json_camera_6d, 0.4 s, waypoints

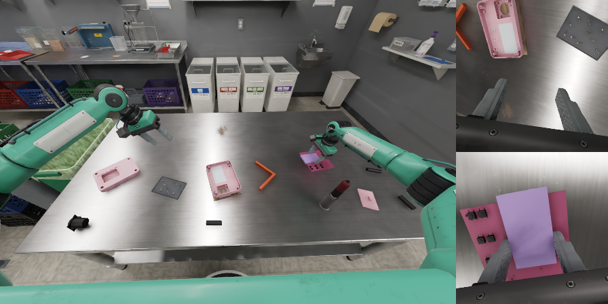R 471 28 855, -12 63 76, -24 -77 60, 56. L -262 -48 613, 39 53 75, -92 23 31, 66. Base. Camera 700, 0 -70 -72
{"right": {"position": [0.471, 0.028, 0.855], "rotation": [-0.964, 0.110, -0.242, -0.237, -0.765, 0.599], "gripper": 0.056}, "left": {"position": [-0.262, -0.048, 0.613], "rotation": [0.010, 0.816, -0.578, -0.922, 0.231, 0.310], "gripper": 0.066}, "base": [0.000, 0.000, 0.000]}

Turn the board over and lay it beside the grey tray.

{"right": {"position": [0.376, 0.012, 0.830], "rotation": [-0.945, -0.150, -0.291, -0.094, -0.728, 0.680], "gripper": 0.044}, "left": {"position": [-0.229, -0.040, 0.651], "rotation": [0.098, 0.918, -0.385, -0.633, 0.356, 0.687], "gripper": 0.031}, "base": [0.000, 0.000, 0.000]}
